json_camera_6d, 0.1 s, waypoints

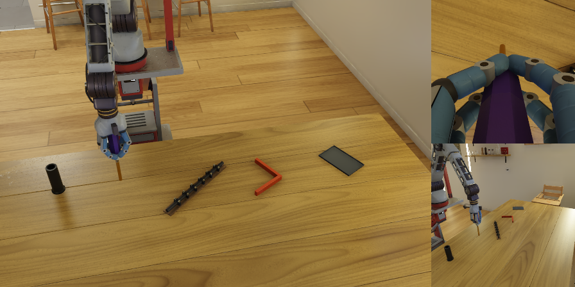R -321 27 1368, 0 78 63, 86 -32 40, 0, tips 21 -1 143, 18 10 146, -18 8 144, -18 -8 145. Base. Camera 1125, 1 -76 -64
{"arm": {"position": [-0.321, 0.027, 1.368], "rotation": [-0.508, -0.541, 0.670, 0.861, -0.319, 0.396], "gripper": 0.000, "thumb": [0.021, -0.001, 0.143], "index": [0.018, 0.010, 0.146], "middle": [-0.018, 0.008, 0.144], "ring": [-0.018, -0.008, 0.145]}, "base": [0.000, 0.000, 0.000]}

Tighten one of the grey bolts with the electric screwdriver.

{"arm": {"position": [-0.288, 0.036, 1.365], "rotation": [-0.569, -0.515, 0.642, 0.823, -0.364, 0.437], "gripper": 0.000, "thumb": [0.019, 0.016, 0.132], "index": [0.018, -0.027, 0.122], "middle": [-0.018, -0.023, 0.123], "ring": [-0.018, 0.028, 0.121]}, "base": [0.000, 0.000, 0.000]}
